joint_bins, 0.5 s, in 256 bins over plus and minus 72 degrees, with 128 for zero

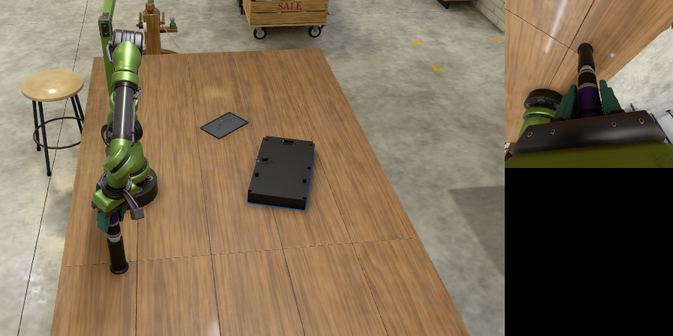R joints 45 13 -46 114 -27 82 111, -22 -307 925, -21 20 -96, -70 -71 0, 40. Camera 143 -1389 1902, 13 78 -61, 99 -14 3

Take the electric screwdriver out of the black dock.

124 118 126 116 111 154 121 80
